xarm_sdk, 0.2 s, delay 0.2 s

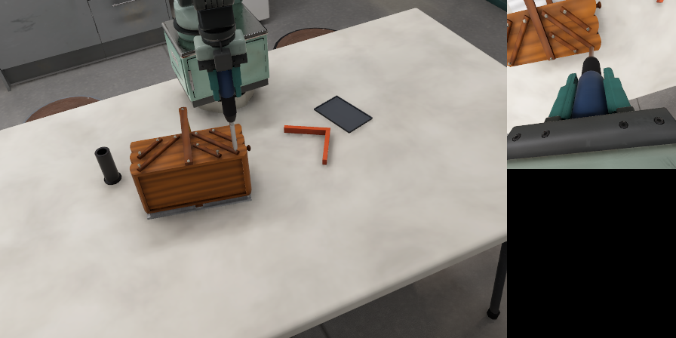R 440 -112 333, 0 1 -100, 22 97 1, 34. Camera 1240 -337 920, -67 22 -70, 39 92 -8
arm.set_servo_cartesian([440.1, -111.6, 333.0, 179.6, -0.2, 167.1])
arm.set_gripper_position(311)

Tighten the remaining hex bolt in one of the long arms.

arm.set_servo_cartesian([438.3, -110.2, 335.0, 180.0, 0.1, 167.1])
arm.set_gripper_position(9)
